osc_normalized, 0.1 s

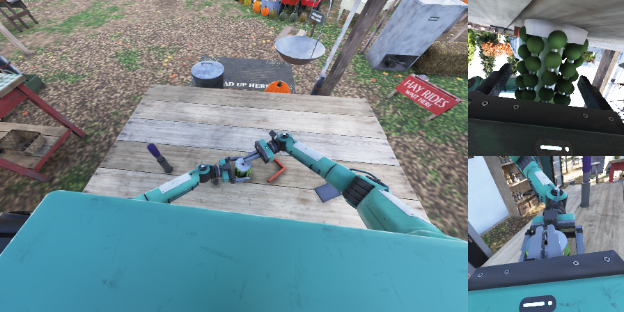R 508 -3 146, -51 86 -11, 86 51 -2, 6. L 497 4 71, 34 -92 -18, 94 35 0, 110. Base. Camera 123 9 786, 52 6 -85, 12 -99 0

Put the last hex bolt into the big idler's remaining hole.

[0.002, -0.009, -0.009, 0.000, 0.000, 0.000, 1.00, 0.000, 0.000, 0.000, 0.000, 0.000, 0.000, -1.00, 0.000, 0.000, 0.000]
